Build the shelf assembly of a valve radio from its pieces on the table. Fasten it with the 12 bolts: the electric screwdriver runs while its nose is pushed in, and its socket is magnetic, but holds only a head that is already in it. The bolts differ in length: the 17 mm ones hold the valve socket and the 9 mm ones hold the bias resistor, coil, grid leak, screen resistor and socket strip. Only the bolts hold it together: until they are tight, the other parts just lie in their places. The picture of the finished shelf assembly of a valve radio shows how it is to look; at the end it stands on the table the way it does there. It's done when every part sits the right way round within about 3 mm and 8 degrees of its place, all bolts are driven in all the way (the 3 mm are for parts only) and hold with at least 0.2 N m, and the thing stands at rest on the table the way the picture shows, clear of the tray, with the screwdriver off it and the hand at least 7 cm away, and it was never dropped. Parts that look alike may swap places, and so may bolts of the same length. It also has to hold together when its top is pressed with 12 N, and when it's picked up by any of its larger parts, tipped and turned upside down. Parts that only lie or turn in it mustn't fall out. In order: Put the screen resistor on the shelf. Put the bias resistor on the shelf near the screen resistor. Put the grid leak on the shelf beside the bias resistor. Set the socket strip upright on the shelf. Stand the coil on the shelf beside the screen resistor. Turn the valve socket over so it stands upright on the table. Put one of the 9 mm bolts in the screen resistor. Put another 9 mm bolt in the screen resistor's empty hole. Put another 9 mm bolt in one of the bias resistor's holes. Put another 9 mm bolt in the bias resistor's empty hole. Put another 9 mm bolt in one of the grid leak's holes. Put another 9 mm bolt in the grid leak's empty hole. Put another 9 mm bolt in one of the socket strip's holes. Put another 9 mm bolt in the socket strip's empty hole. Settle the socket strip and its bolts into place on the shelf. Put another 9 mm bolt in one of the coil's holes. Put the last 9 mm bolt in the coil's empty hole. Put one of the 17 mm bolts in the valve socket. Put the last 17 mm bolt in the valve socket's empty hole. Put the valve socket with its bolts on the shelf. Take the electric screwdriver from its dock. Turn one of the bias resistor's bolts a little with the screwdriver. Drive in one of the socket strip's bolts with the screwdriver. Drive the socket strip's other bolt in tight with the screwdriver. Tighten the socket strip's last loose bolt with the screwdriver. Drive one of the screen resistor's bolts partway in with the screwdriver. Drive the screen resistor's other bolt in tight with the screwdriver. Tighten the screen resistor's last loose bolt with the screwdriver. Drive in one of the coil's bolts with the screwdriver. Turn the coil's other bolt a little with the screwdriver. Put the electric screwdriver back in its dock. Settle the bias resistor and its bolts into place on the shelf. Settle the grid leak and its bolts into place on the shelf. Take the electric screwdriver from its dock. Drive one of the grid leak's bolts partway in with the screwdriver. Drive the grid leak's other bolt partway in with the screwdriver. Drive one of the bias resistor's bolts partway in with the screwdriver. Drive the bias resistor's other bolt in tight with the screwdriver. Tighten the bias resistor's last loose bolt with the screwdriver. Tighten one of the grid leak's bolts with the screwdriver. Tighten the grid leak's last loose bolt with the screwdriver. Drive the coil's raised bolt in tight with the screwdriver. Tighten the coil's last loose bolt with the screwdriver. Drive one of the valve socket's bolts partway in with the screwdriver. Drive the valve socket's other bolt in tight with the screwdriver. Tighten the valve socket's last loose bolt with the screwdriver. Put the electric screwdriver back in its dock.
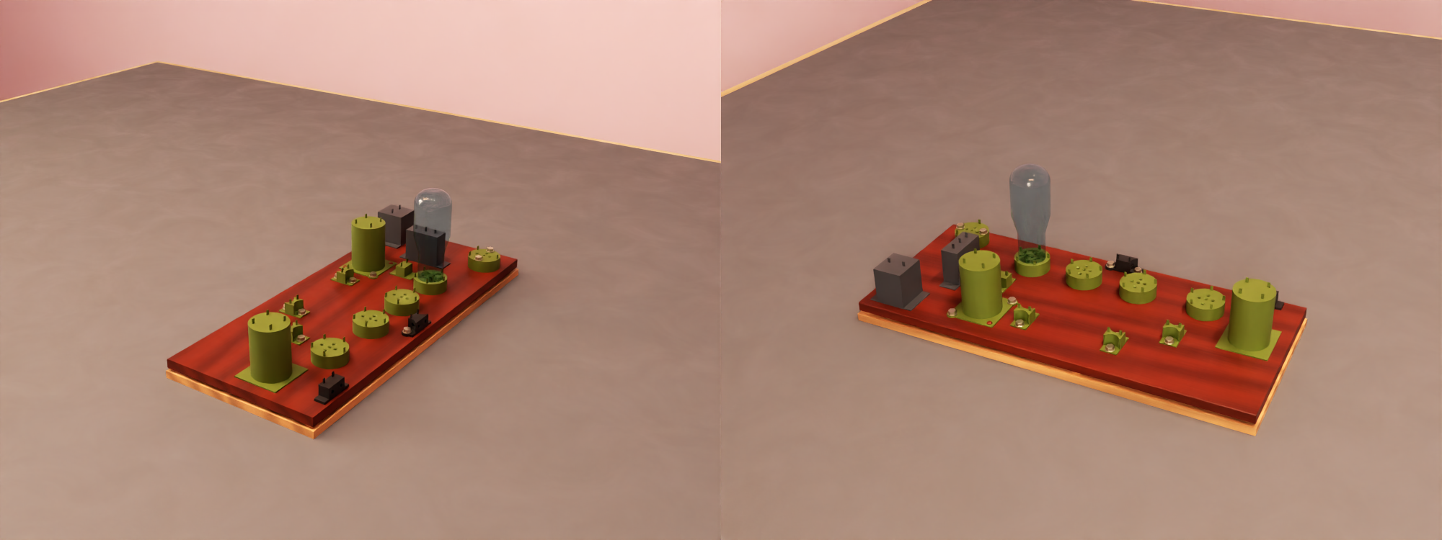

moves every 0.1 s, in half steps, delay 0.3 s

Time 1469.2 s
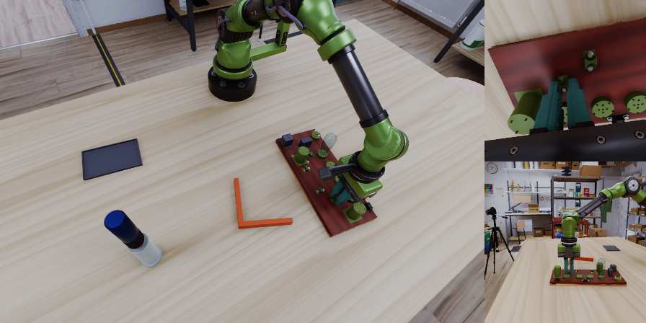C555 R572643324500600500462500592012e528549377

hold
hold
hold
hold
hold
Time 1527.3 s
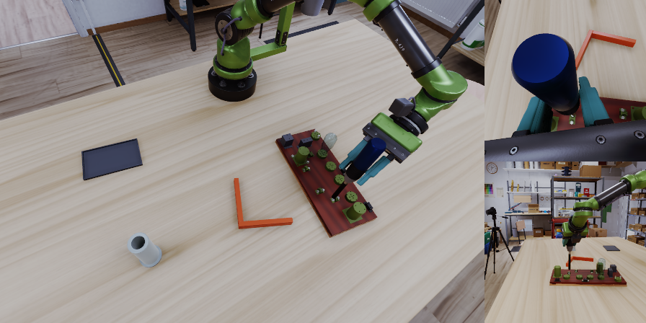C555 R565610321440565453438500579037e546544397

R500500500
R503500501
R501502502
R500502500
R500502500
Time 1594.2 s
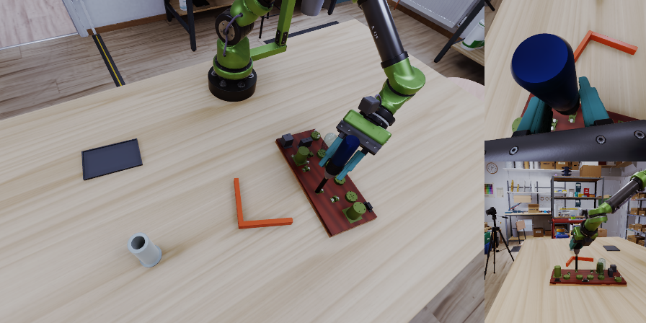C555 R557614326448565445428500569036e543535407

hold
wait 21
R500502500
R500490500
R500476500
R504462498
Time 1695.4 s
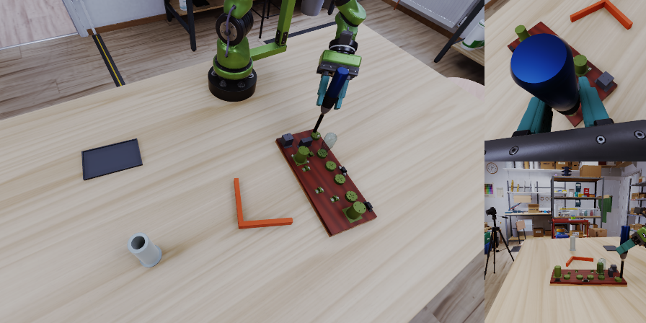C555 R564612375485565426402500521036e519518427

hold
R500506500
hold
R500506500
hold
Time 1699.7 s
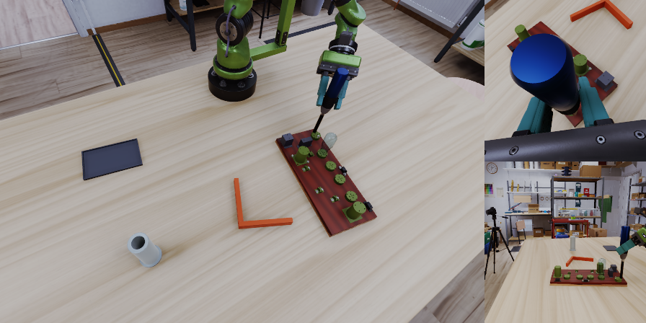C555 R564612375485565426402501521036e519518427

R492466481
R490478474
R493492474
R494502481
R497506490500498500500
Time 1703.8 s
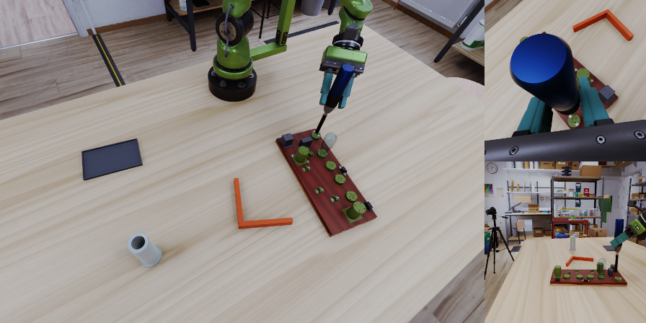C555 R563606369485566426402501520036e515517428

R501508502
R500506500
R500504500
R500504500
hold
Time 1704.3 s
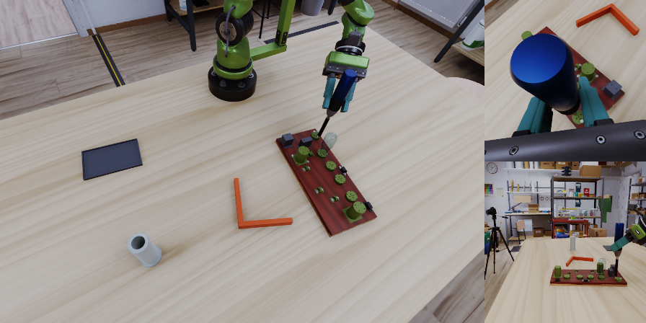C555 R566609370485566426402501520036e519518426

R500506500
hold
hold
hold
hold
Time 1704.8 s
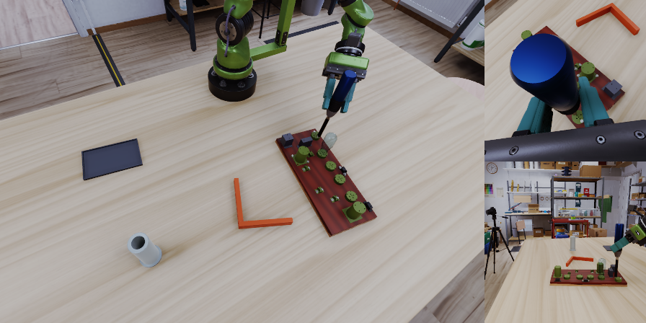C555 R566610370485566426402500520036e520519426

hold
hold
R498502501
R498500501
hold
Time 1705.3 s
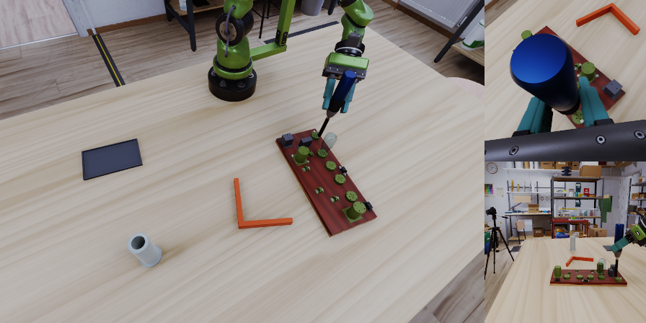C555 R566610370485565426402501520036e520519426

R500500500
hold
R499500498
R500500500
hold
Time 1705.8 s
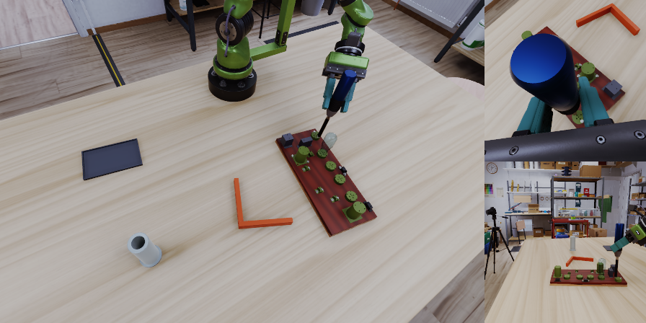C555 R566610370486565426402501520036e519519426

R501500502
R499500503
hold
R497500499
hold
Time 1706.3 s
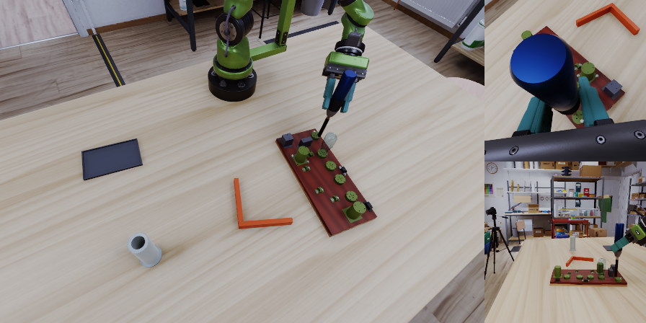C555 R566610370485566426402501520036e519519426

R498500496
hold
R503502501
R501502502
R501504502
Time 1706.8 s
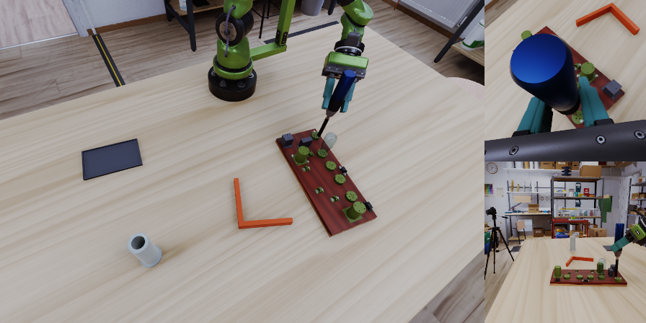C555 R566610370486566426402501520036e519518426

hold
hold
R500504500
hold
hold
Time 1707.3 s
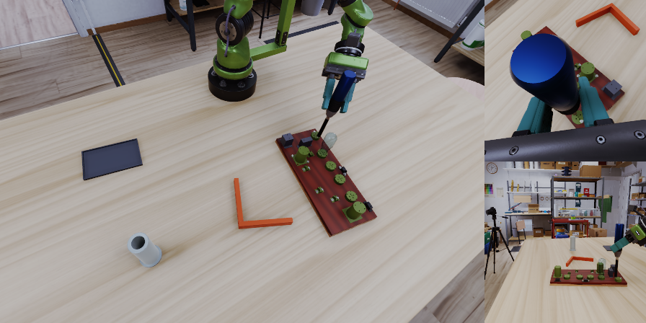C555 R566610370485565426402501520036e519519426

hold
hold
R500506500
R500508500
R500508500
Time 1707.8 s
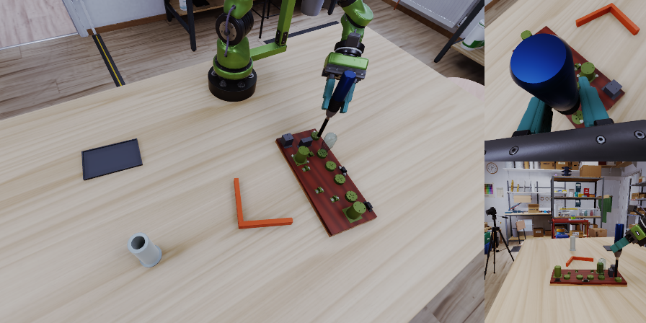C555 R566610370485565426402501520036e519519426

hold
R500508500
hold
hold
R500506500
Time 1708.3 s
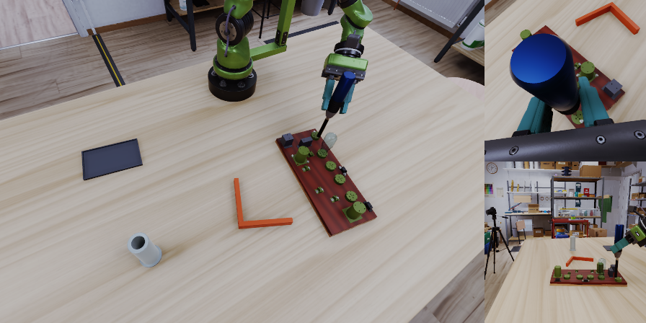C555 R566611370485565426402501520036e520519426

hold
hold
hold
R500506500
hold
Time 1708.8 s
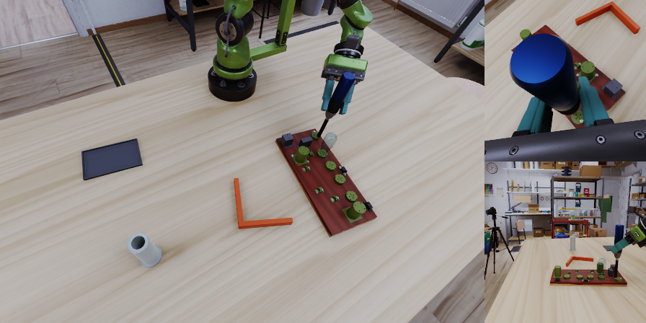C555 R566611370485566426402501520036e520519426

R500506500
hold
R500506500
hold
R500506500
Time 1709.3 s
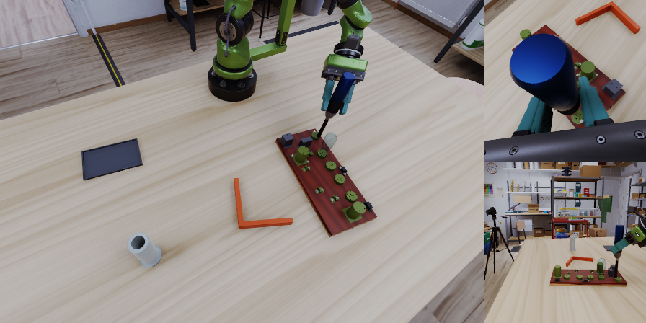C555 R566611370485565426402501520036e520519426

R500506500
hold
R500506500
hold
R500506500
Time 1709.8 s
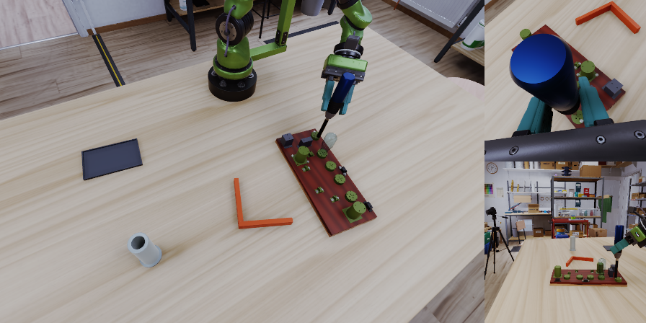C555 R566611370485565426402500520036e520519426

hold
R500506500
hold
R500506500
hold
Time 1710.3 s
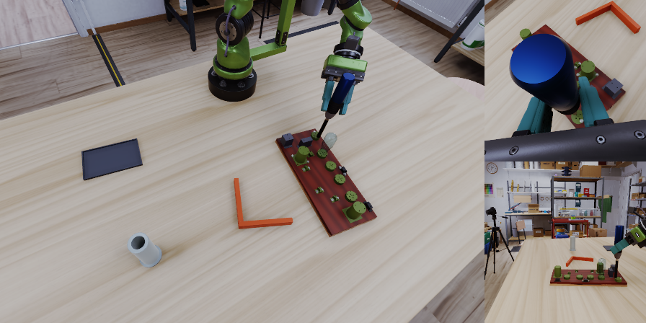C555 R566612370485565426402500520036e521519426

R500506500
hold
R500506500
hold
R500506500
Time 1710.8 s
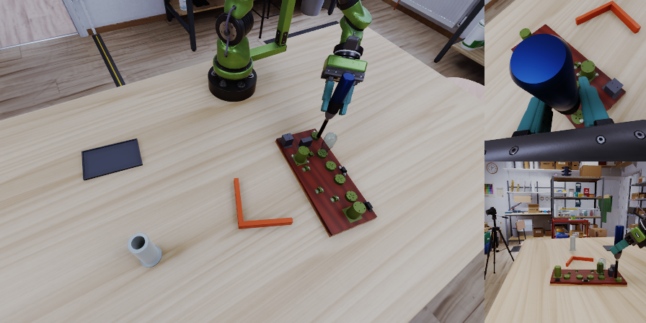C555 R566612370485565426402500520036e521519426

hold
R500508500
hold
hold
hold
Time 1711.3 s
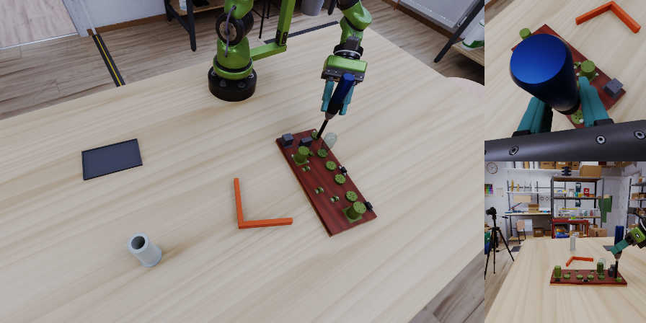C555 R566612370485565426402500520036e521519426

hold
hold
hold
hold
hold
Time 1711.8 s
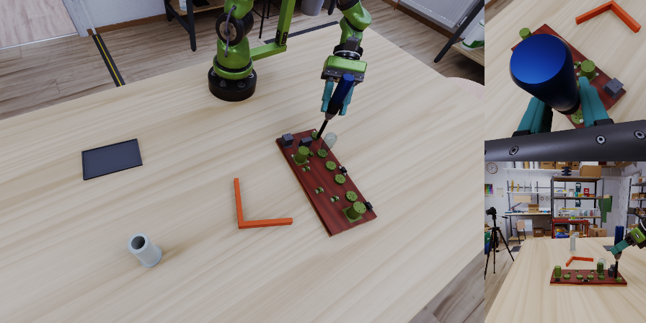C555 R566612370485565426402500520036e521519426

R500508500
hold
hold
hold
hold
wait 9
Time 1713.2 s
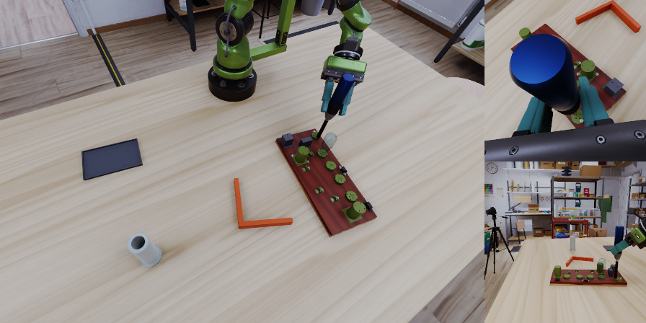C555 R566612370485565426402500520036e521519425

hold
hold
hold
hold
hold
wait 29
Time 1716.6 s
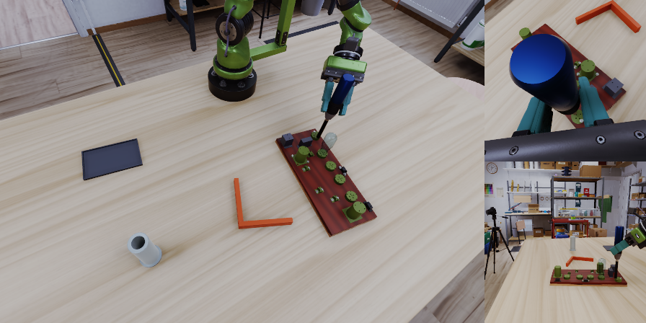C555 R566612370485565426402500520036e521519425

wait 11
R500500500
R500484500
R493470492502502499500
R477460478502504499500
R462458464499508498500
R447460449497512499500
R436464441500514500500
R432468439500514500500
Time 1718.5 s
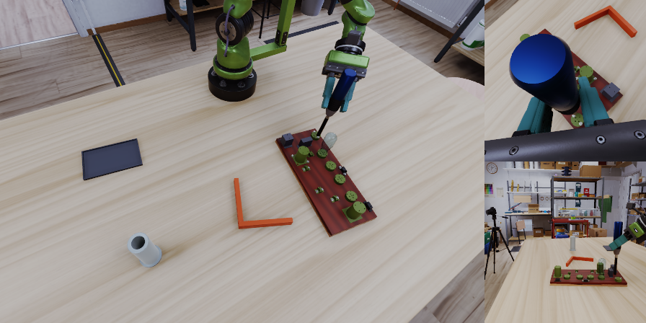C555 R564607368484566427402501521036e516518427

R432470439498514501500
R432472439498514501500
R432476439500514500500
R432480439500514500500
R434482438500514500500
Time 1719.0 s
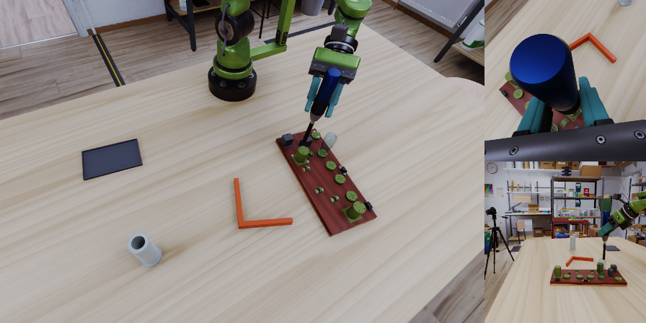C555 R547598353476566429406501533036e507516429

R434482438498512501500
R432484439498512501500
R430486438500514500500
R430488438500514500500
R429490441498512501500
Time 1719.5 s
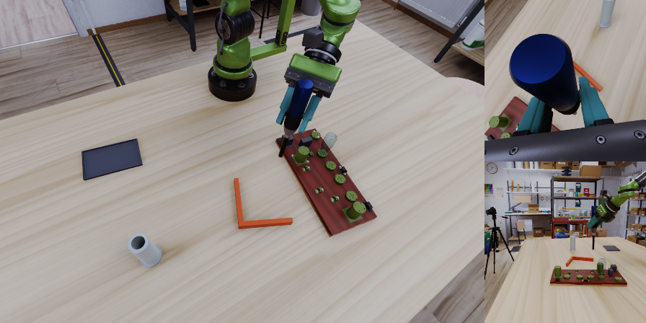C555 R528593336467566433411501545036e505516427

R428490444498512501500
R426490444499514498500
R426490444499514498500
R424490444498514501500
R424492444498512501500
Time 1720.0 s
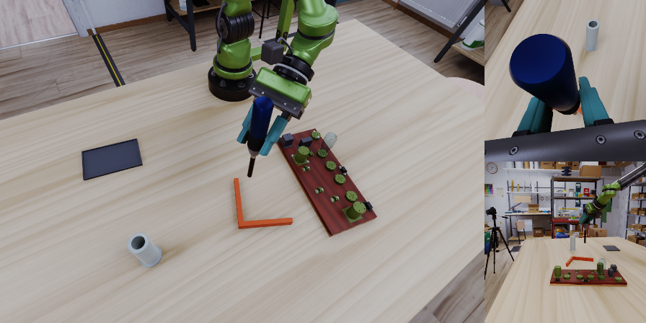C555 R509590319459566437417501556036e507517420

R426492444500512500500
R427492446500512500500
R427492446498514501500
R425492445498514501500
R423496446500512500500
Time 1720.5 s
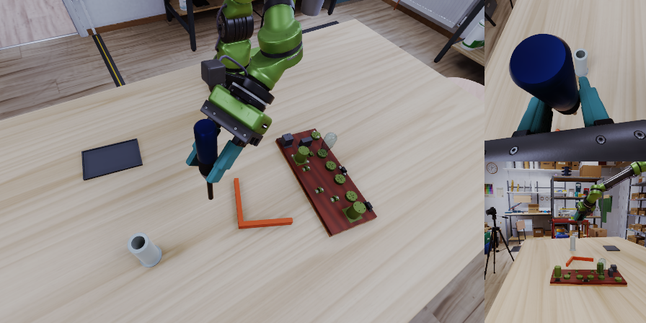C555 R488588304451566443425501566036e509521409

R423500446500512500500
R424506448498514501500
R435522456498512501500
R462552475
R485574490500502500500
